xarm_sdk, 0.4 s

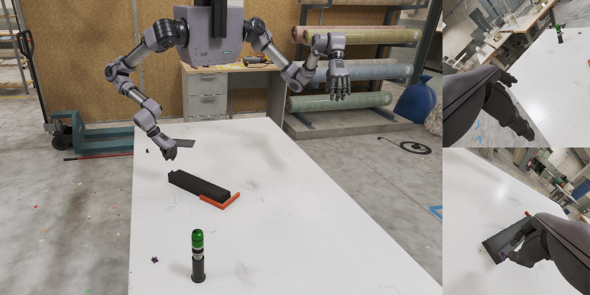R 168 -284 130, -3 2 -100, 65 76 0, 3, tips 15 33 124, 22 60 126, 5 44 74, -11 40 66, -27 38 59. L 500 331 460, 0 0 -100, -87 50 0, 96, tips 15 12 123, 26 -105 124, 5 -106 125, -16 -106 122, -40 -102 103. Base. Camera 1400 -666 831, -79 42 -45, 46 89 2
right.set_servo_cartesian([167.9, -283.9, 129.5, -179.7, -2.0, 139.3])
right.set_gripper_position(28)
right.move_thumb(15.0, 33.5, 124.2)
right.move_index(21.5, 59.5, 125.8)
right.move_middle(5.0, 43.7, 73.8)
right.move_ring(-11.3, 40.1, 65.6)
right.move_little(-27.0, 37.6, 59.1)
left.set_servo_cartesian([499.8, 331.1, 460.0, 179.8, 0.2, -119.9])
left.set_gripper_position(850)
left.move_thumb(15.0, 12.0, 123.1)
left.move_index(25.9, -105.4, 124.4)
left.move_middle(5.0, -106.2, 125.3)
left.move_ring(-16.1, -106.3, 121.7)
left.move_little(-39.7, -102.0, 103.2)
base.move(0.0, 0.0, 0.0)

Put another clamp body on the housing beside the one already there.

right.set_servo_cartesian([165.5, -280.6, 132.0, -179.7, -0.1, 144.3])
right.set_gripper_position(27)
right.move_thumb(15.3, 32.7, 124.3)
right.move_index(21.3, 59.5, 125.8)
right.move_middle(5.0, 43.7, 73.3)
right.move_ring(-11.5, 40.0, 65.2)
right.move_little(-27.3, 37.5, 58.3)
left.set_servo_cartesian([499.8, 331.2, 460.0, 179.8, 0.2, -119.9])
